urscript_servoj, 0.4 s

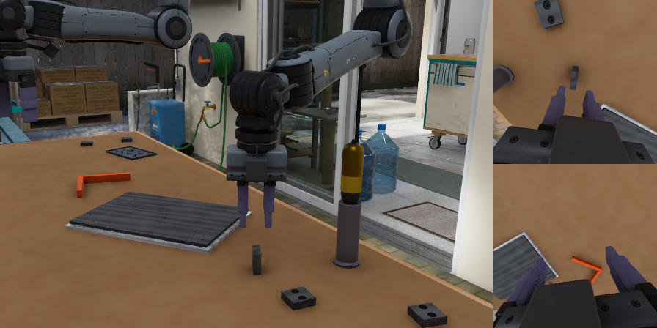R joints 6 2 18 93 0 -99 -18, 446 -381 216, 0 0 -100, 0 -100 0, 94. L joints -10 1 -7 90 0 -80 45, 361 203 91, 0 0 -100, 62 -79 0, 30. Torso joints 648. Base. Camera 1005 689 400, -76 -60 -26, -62 78 1
servoj([0.1003, 0.0319, 0.3217, 1.6277, -0.0057, -1.7328, -0.3176]) # right
rq_move(0) # right
servoj([-0.1687, 0.0150, -0.1243, 1.5705, 0.0036, -1.4029, 0.7836]) # left
rq_move(173) # left
set_torso([0.648])
set_base([0.000, 0.000, 0.0000])

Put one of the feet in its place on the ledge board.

servoj([-0.1603, 0.0136, -0.1161, 1.5171, 0.0215, -1.3530, 0.7977]) # left
set_base([0.000, 0.000, -0.0001])
